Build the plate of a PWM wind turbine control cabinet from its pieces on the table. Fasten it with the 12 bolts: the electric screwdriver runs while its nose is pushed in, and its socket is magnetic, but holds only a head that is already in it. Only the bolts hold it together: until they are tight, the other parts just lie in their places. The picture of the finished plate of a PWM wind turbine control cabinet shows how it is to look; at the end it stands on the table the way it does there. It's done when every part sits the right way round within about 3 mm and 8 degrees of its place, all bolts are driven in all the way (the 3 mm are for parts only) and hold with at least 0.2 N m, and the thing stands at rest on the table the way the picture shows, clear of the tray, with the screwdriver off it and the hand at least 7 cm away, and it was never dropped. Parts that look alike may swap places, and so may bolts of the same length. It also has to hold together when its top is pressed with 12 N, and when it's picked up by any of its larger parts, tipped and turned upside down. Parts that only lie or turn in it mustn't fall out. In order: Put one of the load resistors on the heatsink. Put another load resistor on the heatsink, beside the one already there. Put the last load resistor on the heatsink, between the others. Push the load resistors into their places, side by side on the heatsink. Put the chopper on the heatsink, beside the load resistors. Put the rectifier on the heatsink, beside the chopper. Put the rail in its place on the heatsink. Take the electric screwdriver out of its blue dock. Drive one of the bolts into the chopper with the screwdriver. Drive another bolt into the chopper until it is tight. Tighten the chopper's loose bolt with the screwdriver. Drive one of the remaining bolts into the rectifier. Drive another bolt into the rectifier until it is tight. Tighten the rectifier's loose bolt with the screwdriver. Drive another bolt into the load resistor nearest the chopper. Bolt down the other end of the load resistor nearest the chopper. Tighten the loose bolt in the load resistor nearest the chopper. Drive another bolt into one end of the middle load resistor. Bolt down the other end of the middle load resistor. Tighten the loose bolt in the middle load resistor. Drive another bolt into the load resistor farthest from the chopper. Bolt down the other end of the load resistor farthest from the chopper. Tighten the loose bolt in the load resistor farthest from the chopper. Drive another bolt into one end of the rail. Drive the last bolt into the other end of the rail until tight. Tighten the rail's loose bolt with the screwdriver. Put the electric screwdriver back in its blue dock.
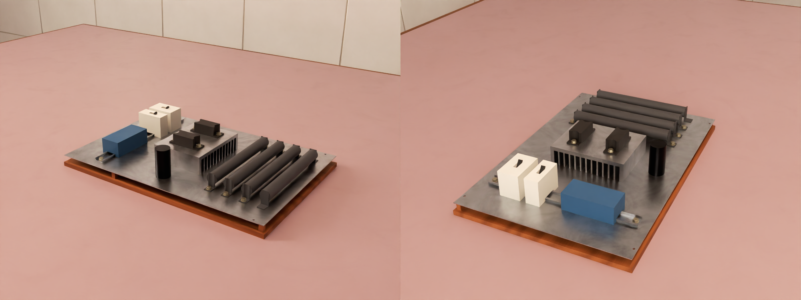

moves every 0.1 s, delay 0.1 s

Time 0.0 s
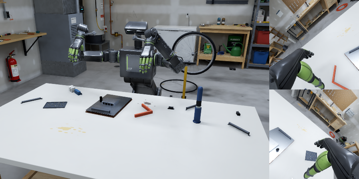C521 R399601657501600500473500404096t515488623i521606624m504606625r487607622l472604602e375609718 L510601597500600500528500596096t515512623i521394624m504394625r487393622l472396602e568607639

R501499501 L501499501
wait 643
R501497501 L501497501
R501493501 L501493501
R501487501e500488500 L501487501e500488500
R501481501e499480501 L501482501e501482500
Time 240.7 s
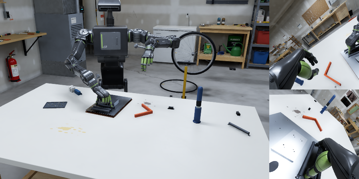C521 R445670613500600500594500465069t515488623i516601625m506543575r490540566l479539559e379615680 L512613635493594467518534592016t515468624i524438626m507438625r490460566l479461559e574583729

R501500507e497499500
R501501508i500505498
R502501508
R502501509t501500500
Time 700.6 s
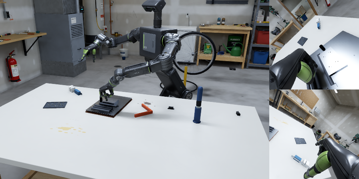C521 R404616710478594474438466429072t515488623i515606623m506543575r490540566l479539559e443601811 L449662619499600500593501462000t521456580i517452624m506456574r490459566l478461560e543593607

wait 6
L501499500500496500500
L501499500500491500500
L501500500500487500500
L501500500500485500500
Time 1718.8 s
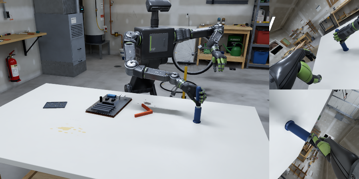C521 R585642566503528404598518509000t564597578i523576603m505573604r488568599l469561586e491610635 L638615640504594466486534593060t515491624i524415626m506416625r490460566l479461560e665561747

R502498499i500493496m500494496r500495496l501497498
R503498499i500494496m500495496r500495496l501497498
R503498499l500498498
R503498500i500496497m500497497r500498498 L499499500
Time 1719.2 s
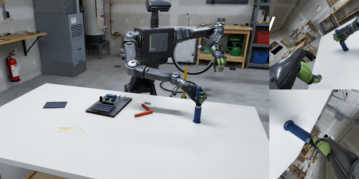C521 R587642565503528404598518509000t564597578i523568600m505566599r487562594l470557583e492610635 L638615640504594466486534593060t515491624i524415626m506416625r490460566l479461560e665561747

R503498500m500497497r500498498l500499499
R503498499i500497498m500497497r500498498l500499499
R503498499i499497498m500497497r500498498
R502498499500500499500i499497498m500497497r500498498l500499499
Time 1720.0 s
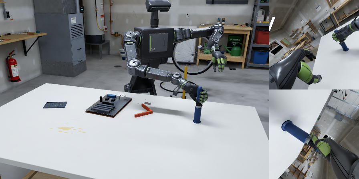C521 R589642565504529404598518510000t566595578i522561597m505559592r487557589l470555581e494609635 L638615640504594466486534593060t515491624i524415626m506416625r490460566l479461560e665561747

R503497497i500497497m500498497r500498498
R502498497i500497497m500498497r500498498
R502498497i500497497m500498497r500498498l500499499
R501497497i500497497r500498498
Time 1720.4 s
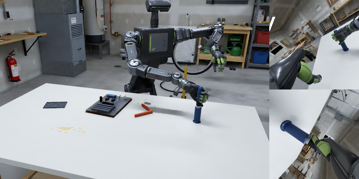C521 R590642564505529404598518510000t567596578i522557595m505556590r488554586l470554581e496609635 L638615640504594466486534593060t515491624i524415626m506416625r490460566l479461560e665561747

R501497497i500497497m500498497r500498498
Rr500498498l501499499
R500497497i500497497m500498497r500498497
R500497497m500498497
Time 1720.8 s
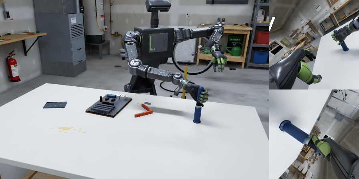C521 R591642564505529404598518510000t567596577i522554594m505553589r488552585l470553580e497608635 L638615640504594466486534593060t515491624i524415626m506416625r490460566l479461560e665561747

R500497497i499498497m500498497r500499497l500499499
Ri499498497m500498497r500499497
Ri500498497m500498497r500499497l500499499
Ri500498497m500498497r500499497l500499499
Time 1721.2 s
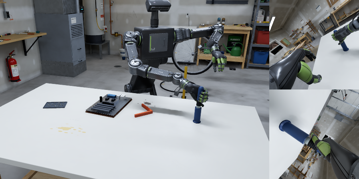C521 R591642564505529404598518510000t567596577i522551592m505551588r488550583l471552579e497608635 L638615640504594466486534593060t515491624i524415626m506416625r490460566l479461560e665561747

Ri500498497m500498497r500499497
Ri500498497m500498496r500499497l500499499
Ri500498497r500499497
Ri500498497m500498496r500499497l500499499
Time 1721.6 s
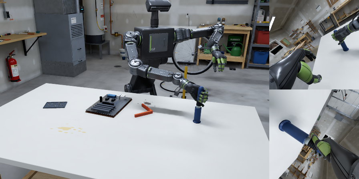C521 R591642563504529404598518510000t567596577i522549590m505548586r488548582l471551578e497608635 L638615640504594466486534593060t515491624i524415626m506416625r490460566l479461560e665561747

R499495498i500498497r500499497l500499499
R499492498i500498497r500499497
R499487498i500498497m500499496r500499497l500499499
R499483499i500498497m500499496r500499497
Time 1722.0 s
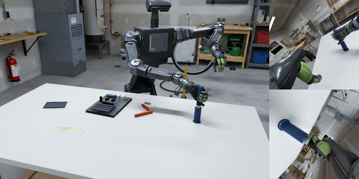C521 R591641563504528404598518510000t566596577i522548589m505547585r488546581l471550577e497608634 L638615640504594466486534593060t515491624i524415626m506416625r490460566l479461560e665561747

R498479500m500499496r500499497l500499499
R499475501i500498497m500499496
R499470500m500499496r500499497
R498468500i500498497m500499496l500499499e498479492
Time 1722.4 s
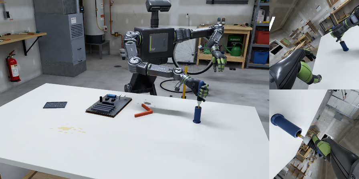C521 R591632563504528404598517509000t566597577i522546589m505546584r488545580l471549577e496604632 L638615640504594466486534593060t515491624i524415626m506416625r490460566l479461560e665561747

R498467500i500498496m500499496r500499497
R499468500m500499496r500499496
R499470500i500498496m500499496l500499499
R499473500m500499496
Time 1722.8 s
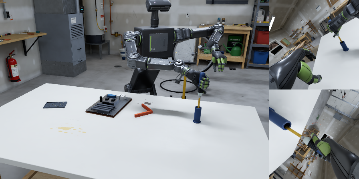C521 R591619562504528404598518509000t565597577i521545588m505544584r489543579l471548576e494596629 L638615640504594466486534593060t515491624i524415626m506416625r490460566l479461560e665561747

R498479501r500499496
R498488502i500498497m500499496l500499499
hold
R499499501i500498496m500499495
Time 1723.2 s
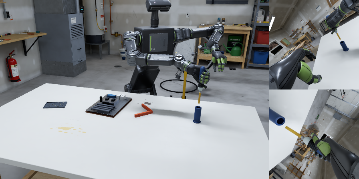C521 R591612562504528404598517509000t565597577i521544587m505543583r489542578l471547576e494591628 L638615640504594466486534593060t515491624i524415626m506416625r490460566l479461560e665561747

Rr500500496l500499499
Ri500498496
Rm500499495r500500496l500499498
Rr500500496
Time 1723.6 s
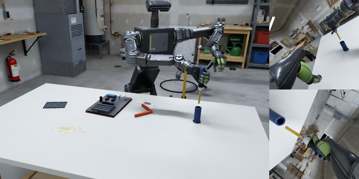C521 R591612562504527404598517509000t565597577i521542586m505542582r489541578l471546575e494591628 L638615640504594466486534593060t515491624i524415626m506416625r490460566l479461560e665561747

Ri500498496
Rm500499495r500500496
Rl500499499
hold
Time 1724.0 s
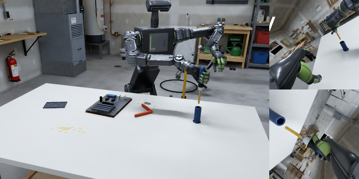C521 R591612562504527404598517509000t565597577i521541585m505540581r489540577l471545575e494591628 L638615640504594466486534593060t515491624i524415626m506416625r490460566l479461560e665561747

Ri500498496m500500495r500500496
Rl500499498
Rm500500495
Rr499500496
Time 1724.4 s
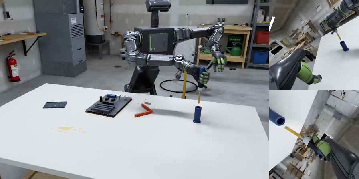C521 R591612562504527404598517509000t565597577i521541584m505540580r489539577l471544574e494591628 L638615640504594466486534593060t515491624i524415626m506416625r490460566l479461560e665561747

Rm500500495
Rr500500496
hold
Ri500499496r500500496
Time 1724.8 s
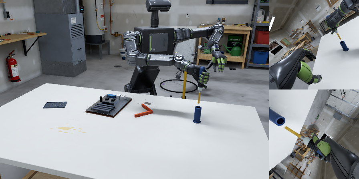C521 R591612562504527404598517509000t565597577i521540584m506539580r489539576l471544574e494591628 L638615640504594466486534593060t515491624i524415626m506416625r490460566l479461560e665561747

hold
Rr500500495
Rm500500495
Ri500499496
hold
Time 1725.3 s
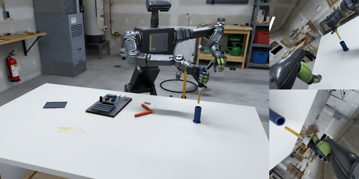C521 R591612562504527404598517509000t565597577i521540584m506539579r489538575l471543574e494591628 L638615640504594466486534593060t515491624i524415626m506416625r490460566l479461560e665561747

hold
Ri500499496m499500495
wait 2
Rm500500495
hold
Rm500500495
Rl501500498
Ri500499496
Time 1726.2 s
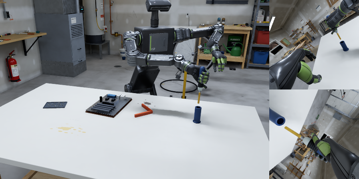C521 R591612562504527404598517509000t565597577i521540583m505538578r489538575l471543574e494591628 L638615640504594466486534593060t515491624i524415626m506416625r490460566l479461560e665561747

Rm500500495
Rl500499499
hold
Ri500499496l500499498
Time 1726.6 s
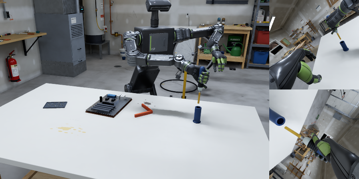C521 R591612562504527404598517509000t565597577i521539583m505538578r489538575l472543573e494591628 L638615640504594466486534593060t515491624i524415626m506416625r490460566l479461560e665561747

Rm500500495
hold
Ri500499496m500500495
Rr499500495
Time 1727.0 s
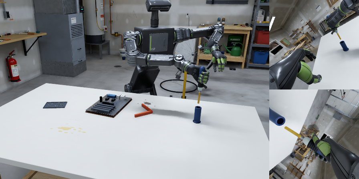C521 R591612562504527404598517509000t565597577i521539583m505537578r489537575l472542573e494591628 L638615640504594466486534593060t515491624i524415626m506416625r490460566l479461560e665561747

Rm500500495
Ri500499496
Rm500500495
hold
Ri500499496
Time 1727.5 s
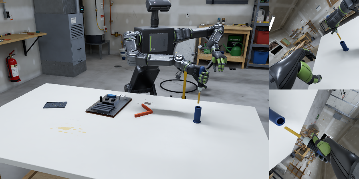C521 R591612562504527404598517509000t564597577i521539583m506537577r489537575l472542573e494591628 L638615640504594466486534593060t515491624i524415626m506416625r490460566l479461560e665561747

Rm500500495
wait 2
R497498501
R490500504501502500500
R480503508501505500500
R470505510501508499500
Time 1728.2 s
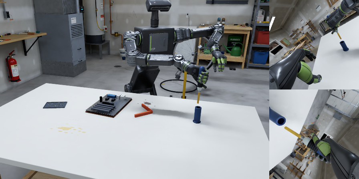C521 R589612563503528404598518508000t564597577i521538583m506536577r489537574l472542573e493592628 L638615640504594466486534593060t515491624i524415626m506416625r490460566l479461560e665561747

R463506512501511499500m500500494
R458508514501512500500i500499496e475509502
R456509515501512500500
R456509515501513500500
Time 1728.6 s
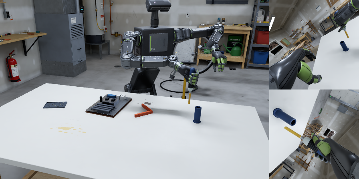C521 R574616568489529405598517494000t564597577i521538582m506536577r489537574l472542573e482596629 L638615640504594466486534593060t515491624i524415626m506416625r490460566l479461560e665562747

R457508515501513499500i500499496
R461508514501512499500
R465508513501511500500
R471506512501509500500
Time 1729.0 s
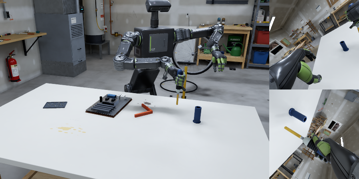C521 R555620574473530408596516477000t564597577i521538582m506536577r489536574l472542573e471600632 L638615640504594466486534593060t515491624i524415626m506416625r490460566l479461560e665562747

R477504510501507500500
R487501505501504500500e495498501
Rr500501495
hold
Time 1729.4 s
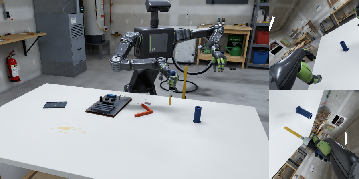C521 R546623578464531412593516468000t564597577i521538582m506536576r489536574l472542573e466602633 L638615640504594466486534593060t515491624i524415626m506416625r490460566l479461560e665562747

hold
hold
hold
hold
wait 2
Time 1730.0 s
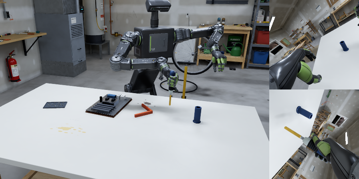C521 R546623578464531412593517468000t564597577i521538582m506536576r489536574l472542573e466601633 L638615640504594466486534593060t515491624i524415626m506416625r490460566l479461560e665562747

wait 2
B499499500
B497494498
B493488495
B489481493
B485475491
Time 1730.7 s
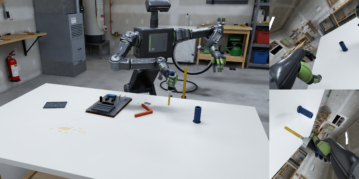C521 R543623578463531412593517467000t564597577i521538582m506536576r489536574l472542573e463601634 L636615639504594466486534593060t515491624i524415626m506416625r490460566l479461560e662562747

R496498502 B482470489
B478464487
B475459485
B473455484
